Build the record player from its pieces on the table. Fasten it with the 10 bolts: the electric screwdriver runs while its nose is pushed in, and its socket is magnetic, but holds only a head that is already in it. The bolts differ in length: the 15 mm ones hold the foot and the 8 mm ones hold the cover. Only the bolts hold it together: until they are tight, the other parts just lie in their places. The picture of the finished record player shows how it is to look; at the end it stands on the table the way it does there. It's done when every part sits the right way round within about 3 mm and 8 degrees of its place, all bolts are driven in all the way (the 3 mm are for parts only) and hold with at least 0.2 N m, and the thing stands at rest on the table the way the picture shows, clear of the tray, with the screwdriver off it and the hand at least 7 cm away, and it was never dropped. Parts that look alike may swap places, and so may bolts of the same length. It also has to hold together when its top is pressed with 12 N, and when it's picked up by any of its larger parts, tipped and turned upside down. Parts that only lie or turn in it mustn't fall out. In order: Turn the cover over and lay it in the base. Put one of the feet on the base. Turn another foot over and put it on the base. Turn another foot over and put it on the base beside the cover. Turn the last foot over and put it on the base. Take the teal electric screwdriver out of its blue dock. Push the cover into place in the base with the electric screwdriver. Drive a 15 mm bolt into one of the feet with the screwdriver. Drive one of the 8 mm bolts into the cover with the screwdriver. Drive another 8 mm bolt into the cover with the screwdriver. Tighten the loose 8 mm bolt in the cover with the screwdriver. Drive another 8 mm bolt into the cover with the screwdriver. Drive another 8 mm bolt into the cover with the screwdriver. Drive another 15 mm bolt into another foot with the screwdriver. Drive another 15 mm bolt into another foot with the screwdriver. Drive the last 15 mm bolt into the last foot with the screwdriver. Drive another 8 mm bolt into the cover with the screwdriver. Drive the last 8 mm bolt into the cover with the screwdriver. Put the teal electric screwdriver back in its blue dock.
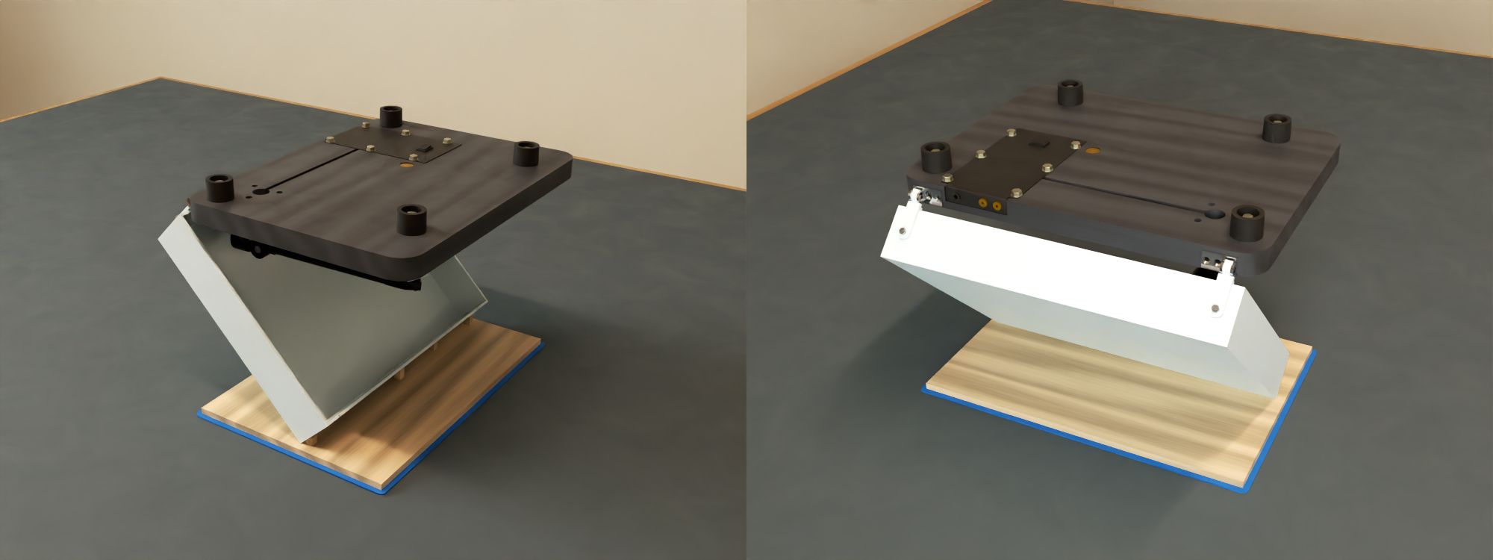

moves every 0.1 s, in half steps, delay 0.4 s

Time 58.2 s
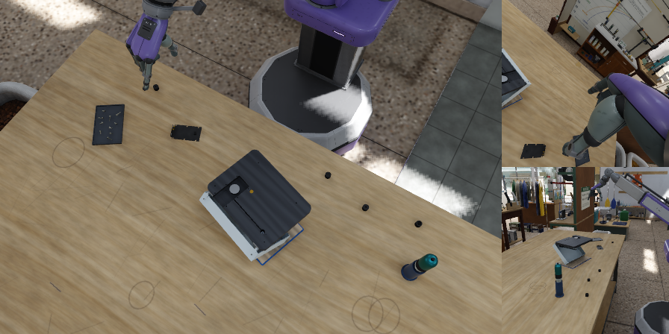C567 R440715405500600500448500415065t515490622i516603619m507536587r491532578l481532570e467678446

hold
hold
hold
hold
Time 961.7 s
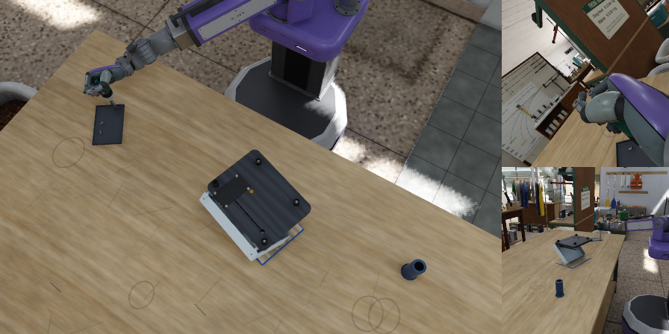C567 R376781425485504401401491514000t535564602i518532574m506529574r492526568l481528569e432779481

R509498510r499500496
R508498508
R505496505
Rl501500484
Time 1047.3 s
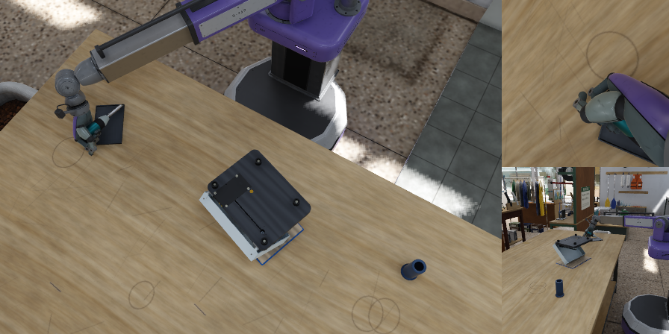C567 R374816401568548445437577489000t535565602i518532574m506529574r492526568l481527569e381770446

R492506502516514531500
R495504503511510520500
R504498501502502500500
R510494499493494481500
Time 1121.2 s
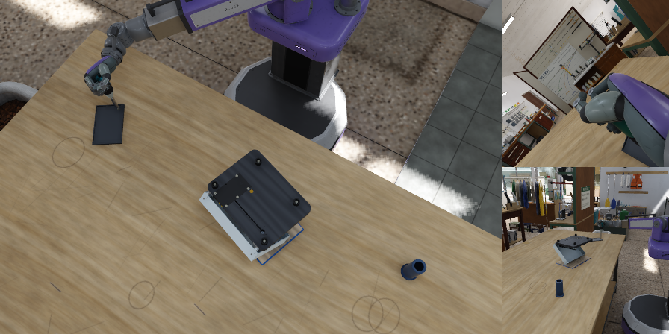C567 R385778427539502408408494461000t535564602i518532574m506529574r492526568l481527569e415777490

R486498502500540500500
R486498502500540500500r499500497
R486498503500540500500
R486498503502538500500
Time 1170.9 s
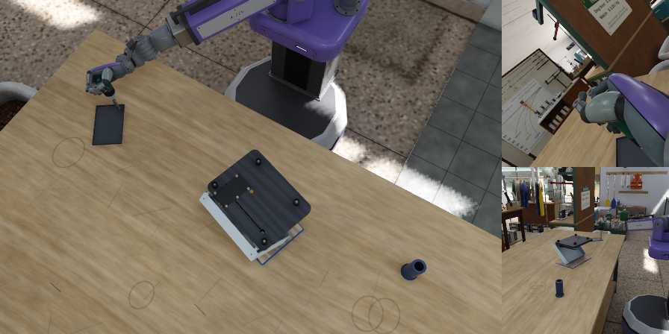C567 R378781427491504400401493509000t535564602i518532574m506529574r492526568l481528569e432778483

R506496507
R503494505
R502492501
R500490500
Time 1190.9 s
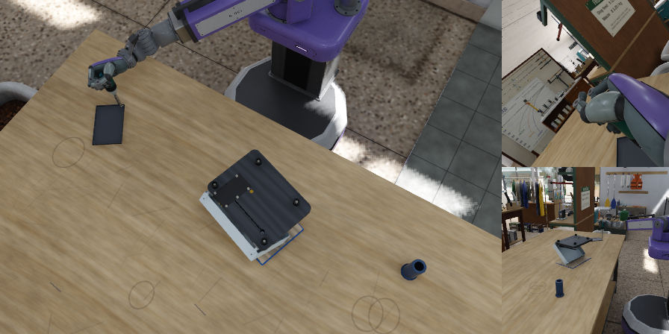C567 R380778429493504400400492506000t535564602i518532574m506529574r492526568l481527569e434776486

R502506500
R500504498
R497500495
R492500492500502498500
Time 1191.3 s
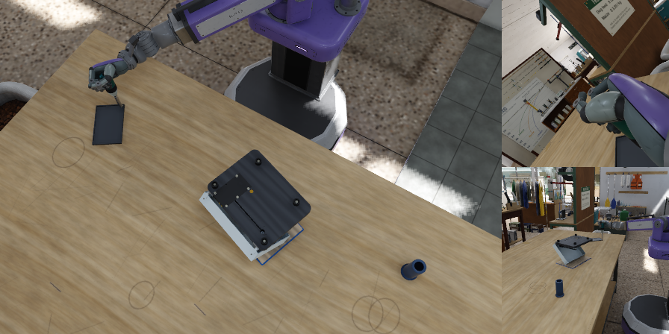C567 R380780429493503400400493506000t535564602i518532574m506529574r492526568l481527569e433777486

R488498486
R486498487500502500500
R489498490
R496498499500502500500
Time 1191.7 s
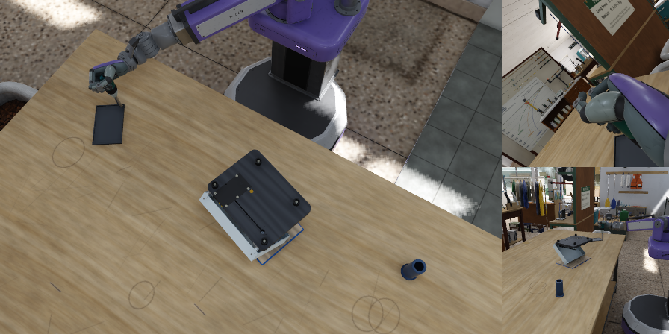C567 R379781428493504400400492506000t535564602i518532574m506529574r492526568l481527569e433778485

R503498503
R508498506
R508498508
R508498508
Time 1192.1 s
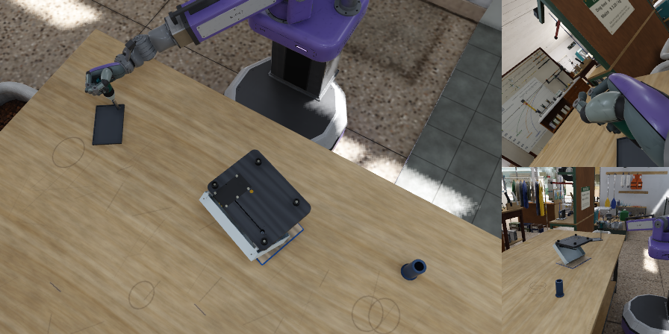C567 R377781426492504400401493507000t535564602i518532574m506529574r492526568l481527569e431778483

R508498508
R508498508
R508498508
R506496509
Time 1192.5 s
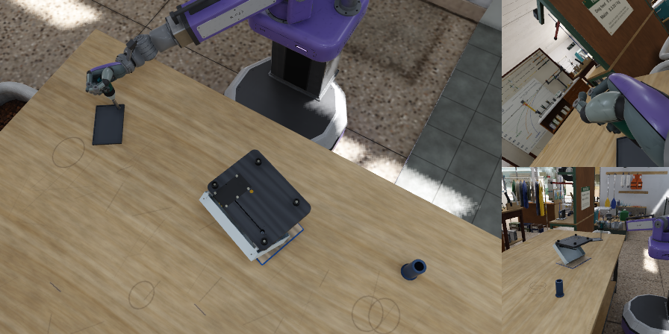C567 R378781427492504400401493508000t535564602i518532574m506529574r492526568l481527569e432778483

hold
R503494503
R502492501
R500490500
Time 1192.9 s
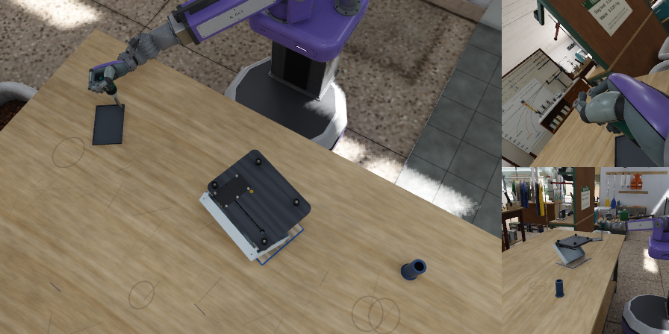C567 R379780428492504400401493508000t535564602i518532574m506529574r492526568l481527569e434778485

R497492497
R491496490505502497500
R485500481513506493500
R476504471520508489500
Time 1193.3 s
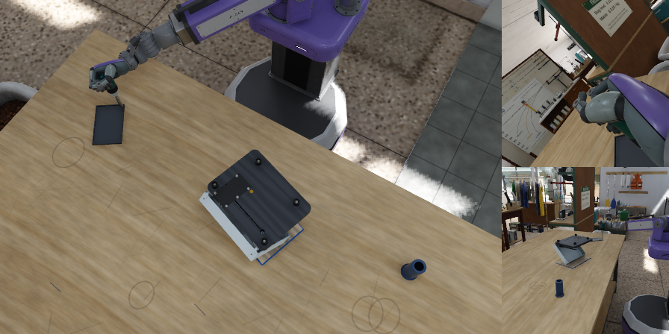C567 R380780429492503400401493508000t535564602i518532574m506529574r492526568l481527569e434777485

R470512462527512485500
R465518459529514482500
R463520462530516482500
R465522468529516482500
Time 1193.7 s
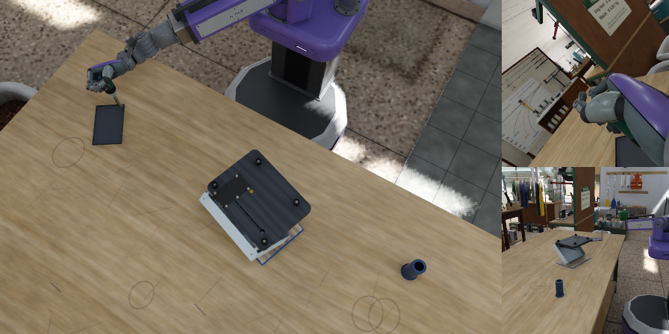C567 R378779427490507401401495509000t535564602i518532574m506529574r492526568l481527569e433775483

R465524470530516482500
R464530472532516481500
R462536475532516481500
R463540476535518483500l502500484
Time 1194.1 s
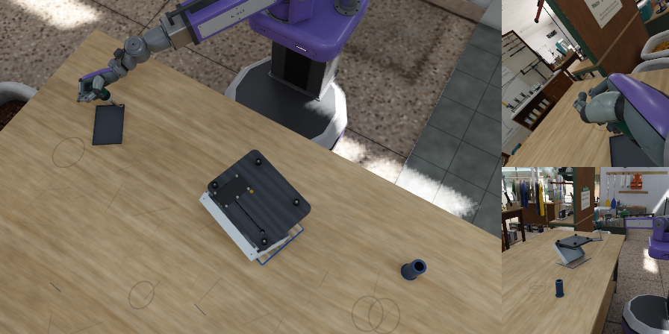C567 R371784419484526405402504517000t535564602i518532574m506529574r492526568l481527569e429769474

R469540477536518487500
R472536480537518491500
R477536483537518492500
R478536487538518496500r499500497
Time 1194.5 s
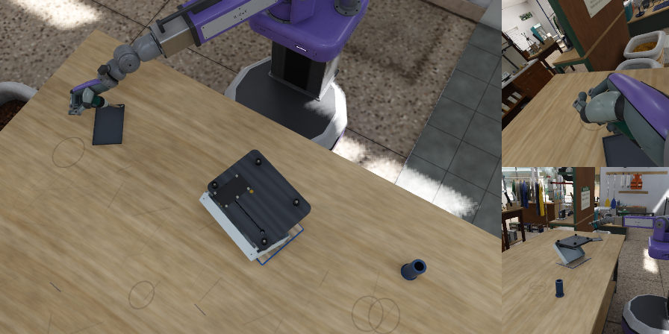C567 R364791413479546414405511529000t535564602i518532574m506529574r492526568l481527569e423765462

R481538488539520498500
R481540490539520498500
R482540494538518496500
R483540498540518496500
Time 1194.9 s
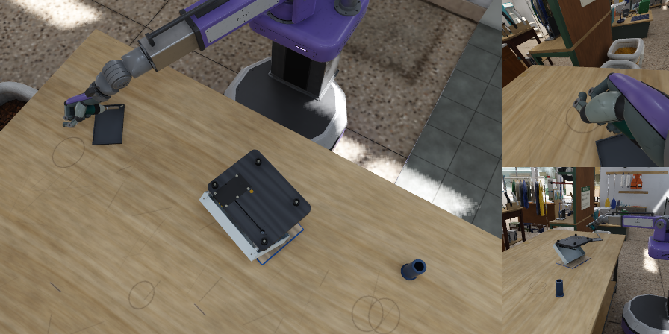C567 R357800410474566429410510542000t535564602i518532574m506529574r492526568l481528569e418764449

R483542504540518496500
R483542504538518496500
R484538508534516497500
R485532508528514497500
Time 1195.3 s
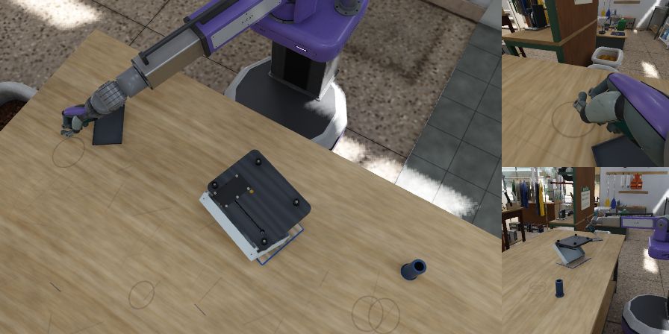C567 R353808408467581452416499555000t535564602i518532574m506529574r491526568l481528569e414767435

R491522506520508497500r500501497l501500484
R497512503512504497500
hold
hold
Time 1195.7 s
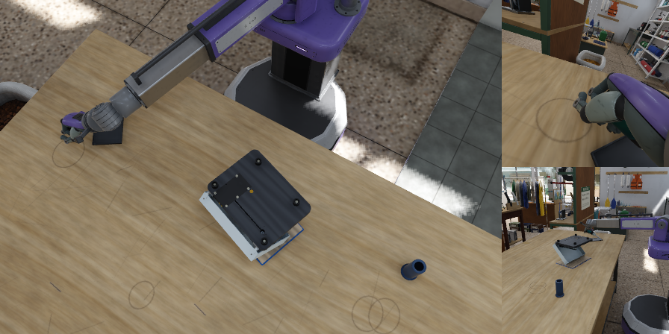C567 R349817410464591477423485562000t535564602i518532574m506529574r491526568l481528569e409774423

Rr500500497
hold
R500496502
hold
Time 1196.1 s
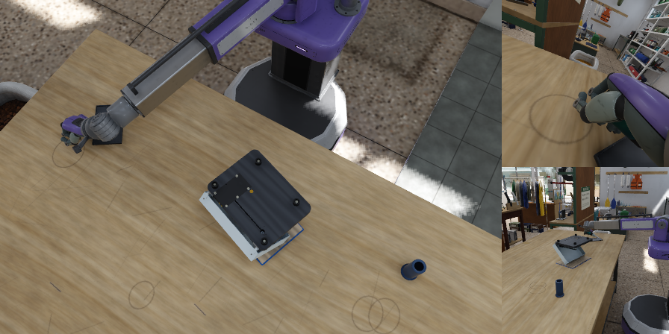C567 R348821411464593487425480564000t535564602i518532574m506529574r492526568l481527569e407777419

hold
hold
Rl502500484
hold
hold
hold
hold
Rl501500484
Rr499499497
hold
hold
hold
hold
hold
Rr500500497
hold
hold
hold
hold
hold
Rr500501498
hold
hold
hold
hold
Rr499500497
hold
hold
hold
Rr500500497
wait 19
R500494502
R500490500
R500480500498498499500r500499497
R502470500494494500500
R507456502487488499500
R509444504484484500500
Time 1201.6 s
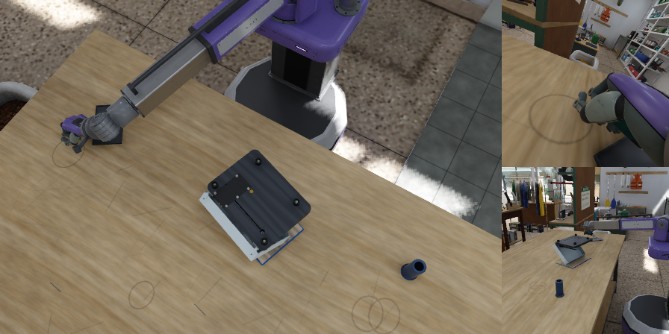C567 R348821411464593487425480564000t535564602i518532574m506529574r492526568l481528569e407777419

R514432507477480500500r499500497
R515426509473476501500
R519424510471476501500
R521422509469476502500
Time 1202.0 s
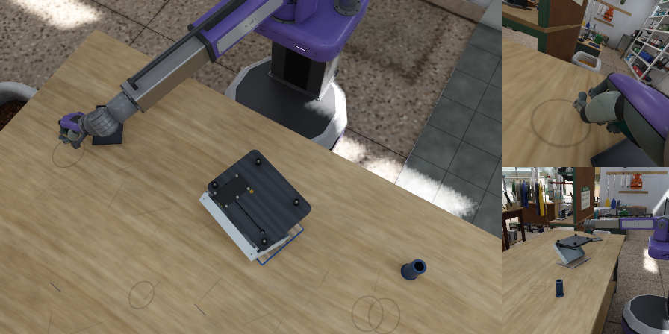C567 R348816410465592481423483562000t535564602i518532574m506529574r492526568l481528569e408773421

R521422509469476502500
R521422511468476502500r500501497
R521422509468476502500
R520424507468478504500
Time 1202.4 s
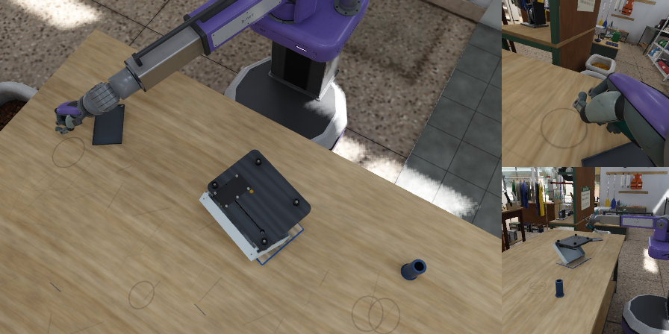C567 R351802411468586461415492551000t535564602i518532574m506529574r491526568l481527569e412762434

R520420507467478507500
R522418507467480507500
R523414509467480508500
R525414508467482508500
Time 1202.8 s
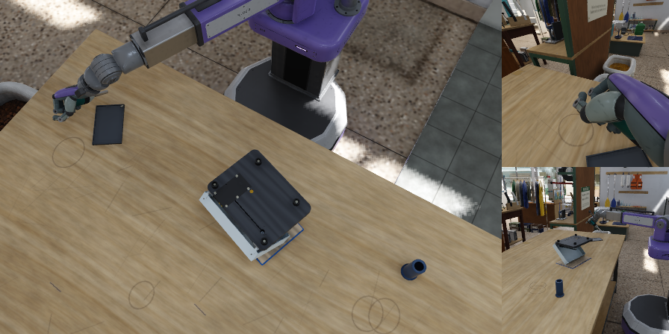C567 R355787411475575438407500538000t535564602i518532574m506529574r492526568l481528569e415752448

R525414508466482511500
R527412508466484511500
R527410508466484511500
R530410503466484511500
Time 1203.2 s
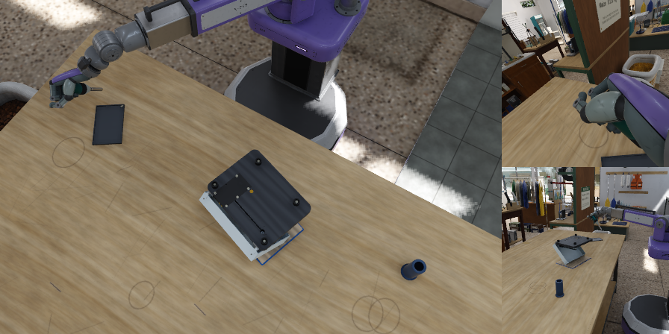C567 R359771411481557420403502524000t535564602i518532574m506529574r492526568l481528569e418746459

R528410503466486511500
R526416504467488508500
R521428503471488507500
R517440502477490506500
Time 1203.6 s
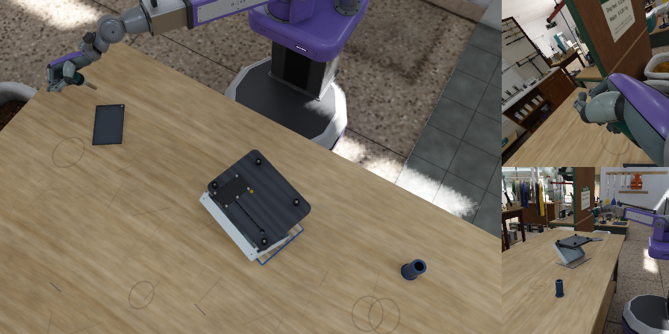C567 R365753412487535407401499513000t535564602i518532574m506529574r492526568l481528569e421741467

R513458503485494504500
R509472504490496502500
R505486503494498501500
hold
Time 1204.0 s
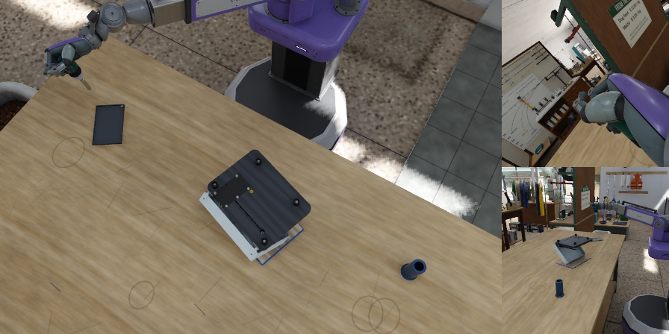C567 R370736412494513401400495505000t535564602i518532574m506529574r492526568l481527569e423738471

hold
Rr500500497
hold
hold
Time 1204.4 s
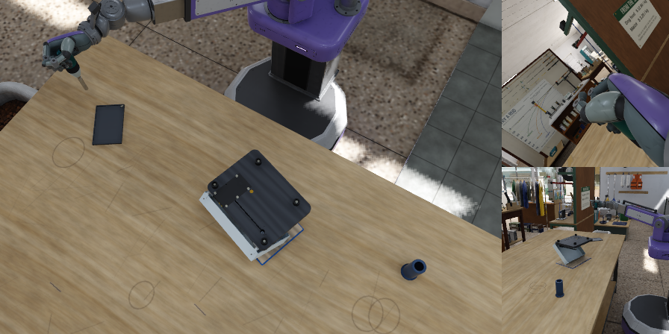C567 R372729412497505400400493503000t535564602i518532574m506529574r492526568l481527569e423736472

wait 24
Rr500499497
Rl502500484
hold
hold
hold
Rr499500498
hold
hold
Rr500501497
hold
hold
hold
hold
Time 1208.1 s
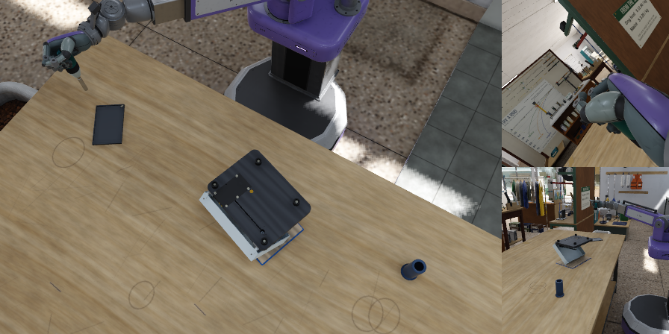C567 R372729412497504400400493503000t535564602i518532574m506529574r491526568l481527569e423737472

hold
hold
hold
Rl501500484
hold
hold
hold
Rl502500484
hold
hold
hold
hold
Rr500500497
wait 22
R500504500504500499500
R498514499507500496500
R493530498511502495500
R489546499517504494500
R485566498524506490500
R481580499531506486500
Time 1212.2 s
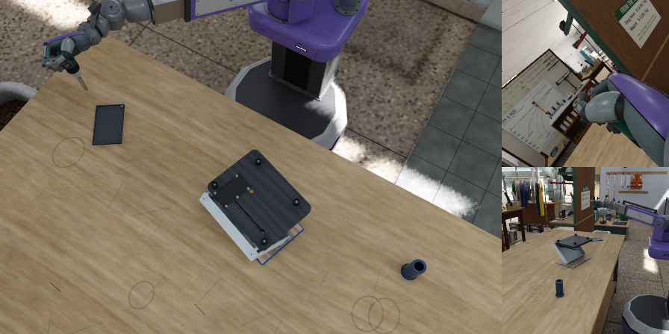C567 R371730412497505400400493503000t535564602i518532574m506529574r492526568l481527569e423737472

R481590497535506483500
R479596497537508482500
R478596495537510484500
R478592493537510484500
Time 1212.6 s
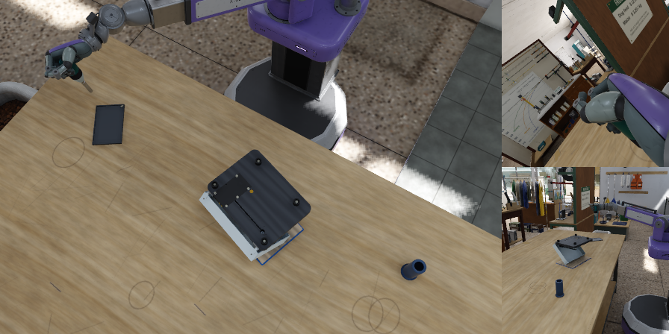C567 R369742411495517402400499505000t535564602i518532574m506529574r492526568l481527569e422739471

R479588491539512484500
R481584490539512484500
R483582492537514484500
R484580494537514484500r500499497
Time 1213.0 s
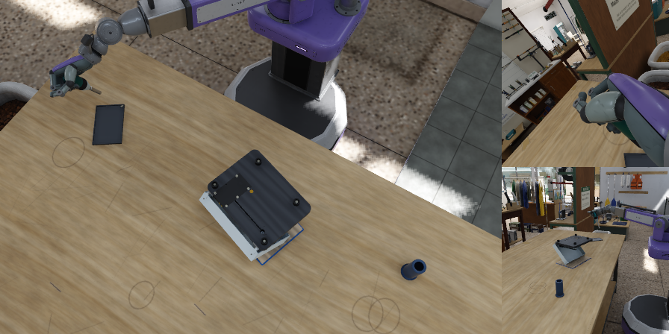C567 R364762411493540409401508511000t535564602i518532574m506529574r492526568l481527569e419744467

R485578491538514486500
R485580489538514486500
R485582489538516486500
R483580490538516486500
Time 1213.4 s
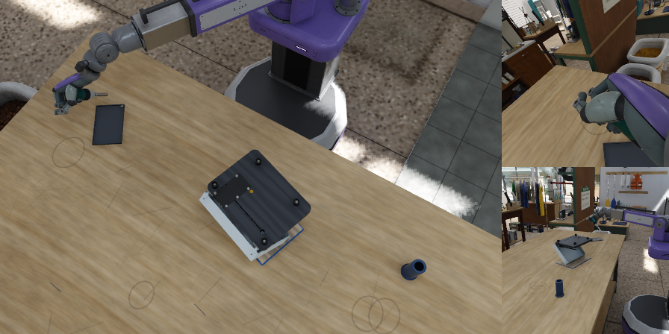C567 R360781409491561421404515523000t535564602i518532574m506529574r492526568l481527569e415749458

R485576491536516487500r500500498
R485572491534516487500
R490562492528514489500r500501498
R492554494525512492500
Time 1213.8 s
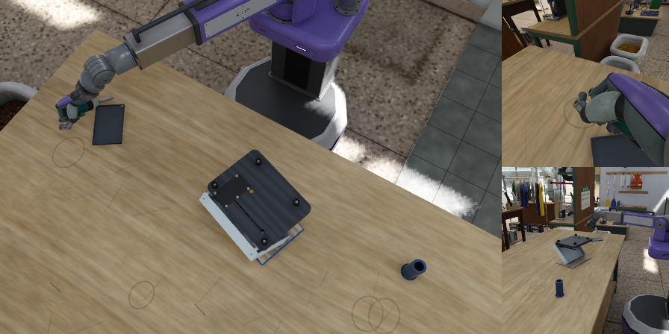C567 R357798408491579439408517536000t535564602i518532574m506529574r492525568l481527569e410755446

R495542497519508493500
R498532500512504497500
R499520502506502499500r499500497
R500514502
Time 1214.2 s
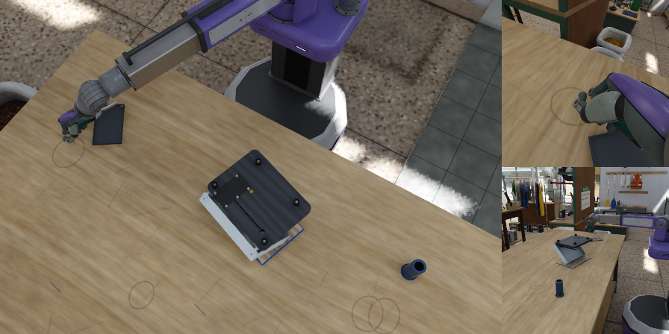C567 R354813407492590457414516548000t535564602i518532574m506529574r492526568l481528569e404763433

R500508502
R502504501
R500500502
R500498502
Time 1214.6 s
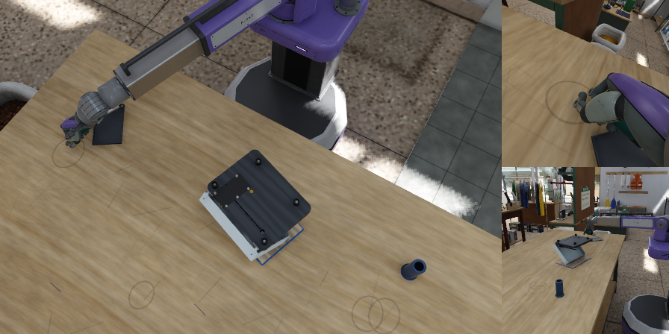C567 R353820407493593464416514552000t535564602i518532574m506529574r492526568l481528569e403768428

hold
hold
hold
hold
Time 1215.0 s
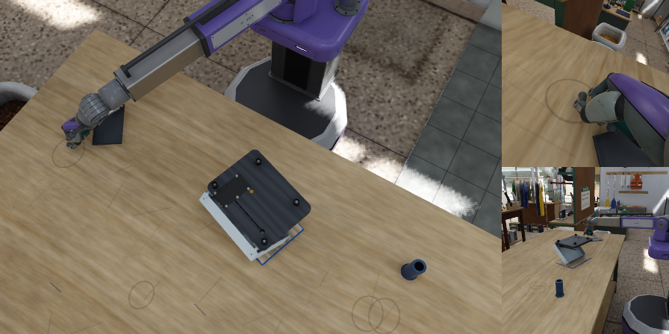C567 R353822407493593464416514552000t535564602i518532574m506529574r492526568l481528569e402770428

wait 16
Rr500500497
hold
hold
hold
hold
hold
hold
hold
hold
Rl501500484
hold
hold
hold
hold
hold
hold
hold
hold
hold
hold
hold
Rr499500498
hold
hold
hold
hold
hold
hold
hold
hold
Rl502500484
hold
hold
hold
Rr500501497
hold
hold
hold
R500496502502500500500r500500497l501500484
R499496504508504506500
R496498507514508513500
R493498512520512520500
R491498515520514522500
R491496513521514524500
